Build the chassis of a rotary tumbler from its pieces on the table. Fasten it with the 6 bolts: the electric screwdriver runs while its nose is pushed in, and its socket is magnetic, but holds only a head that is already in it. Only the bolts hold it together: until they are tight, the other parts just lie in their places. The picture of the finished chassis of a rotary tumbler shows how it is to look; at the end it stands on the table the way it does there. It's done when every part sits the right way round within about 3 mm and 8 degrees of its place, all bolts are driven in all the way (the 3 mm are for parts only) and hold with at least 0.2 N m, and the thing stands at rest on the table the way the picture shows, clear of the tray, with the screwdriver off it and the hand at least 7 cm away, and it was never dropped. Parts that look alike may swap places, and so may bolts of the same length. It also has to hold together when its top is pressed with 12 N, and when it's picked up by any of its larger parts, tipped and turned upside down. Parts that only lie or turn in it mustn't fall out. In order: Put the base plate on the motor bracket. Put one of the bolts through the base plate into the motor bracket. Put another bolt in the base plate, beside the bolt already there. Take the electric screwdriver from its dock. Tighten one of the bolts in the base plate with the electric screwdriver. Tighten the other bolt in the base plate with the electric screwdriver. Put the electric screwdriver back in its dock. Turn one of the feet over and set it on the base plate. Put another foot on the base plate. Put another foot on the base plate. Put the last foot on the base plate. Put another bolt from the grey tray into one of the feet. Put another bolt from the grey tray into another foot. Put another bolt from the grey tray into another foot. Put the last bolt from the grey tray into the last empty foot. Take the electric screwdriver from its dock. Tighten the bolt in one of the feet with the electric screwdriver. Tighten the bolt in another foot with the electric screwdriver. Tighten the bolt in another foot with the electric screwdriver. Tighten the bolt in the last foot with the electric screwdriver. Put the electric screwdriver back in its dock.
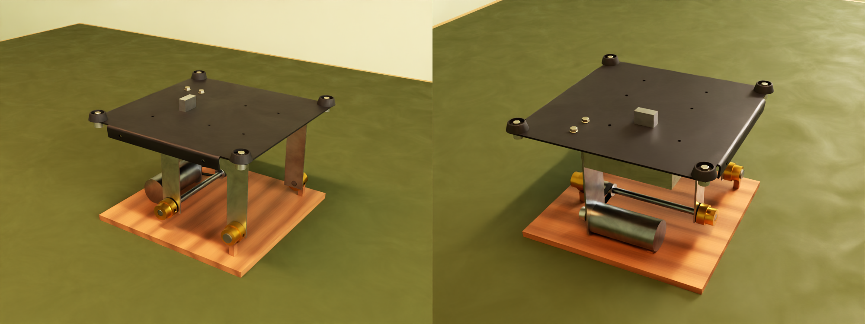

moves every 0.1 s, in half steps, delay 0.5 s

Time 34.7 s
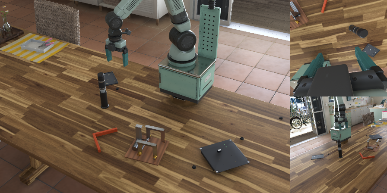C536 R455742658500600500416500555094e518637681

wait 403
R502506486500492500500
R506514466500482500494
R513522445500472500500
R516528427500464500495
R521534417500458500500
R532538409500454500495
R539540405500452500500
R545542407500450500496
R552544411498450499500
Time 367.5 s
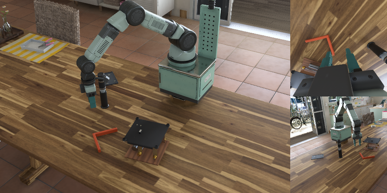C536 R421779621502600500471501596042e477671653

R480508607502498501500
R484510606
R489512605
R494518607501500498500
R503522607
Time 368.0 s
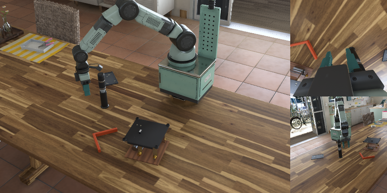C536 R410780650501600500470501595042e471671668

R508524605500498500500
R507528609
R510532605
R517536603
R522540601501498498500
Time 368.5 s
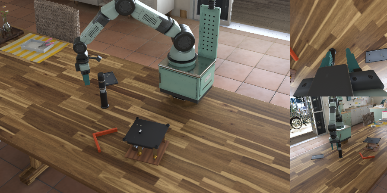C536 R407783679502600500469500595042e467671683

R524542599
R529544597
R532542595502500501500
R533542590
R538540583
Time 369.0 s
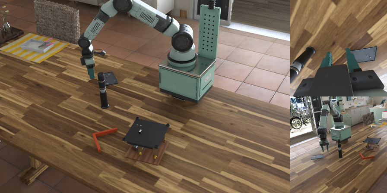C536 R409791708502600500468501595042e465674700

R535538569500498500500
R527534554
R520532537
R511526520
R504520507
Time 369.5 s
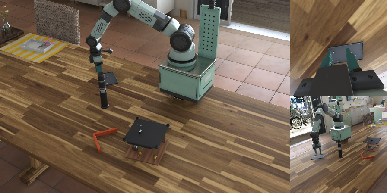C536 R417803734503600501467500595042e465681716

R501510502
hold
hold
R500500500
hold
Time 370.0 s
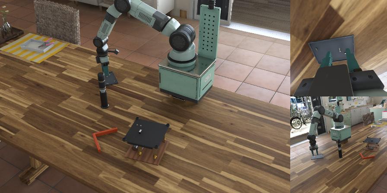C536 R424812747503600501467500594042e466687726

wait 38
R500500500500500500472
R500504500
R499512502500498500500
R499518502
R498518501500498500500
R498516501
R500514500
R500512500
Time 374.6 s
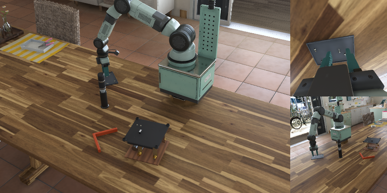C536 R424813747503600501467500594036e465688726

R500508500
R500506500
hold
R500502500
hold
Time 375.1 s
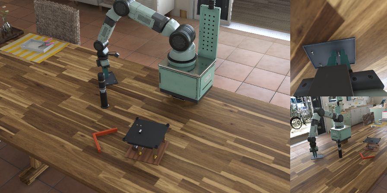C536 R424818747503600501465500594014e464691727

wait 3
R500500500500500500496
hold
R500500500500500500496
R500500500500500500497
hold
hold
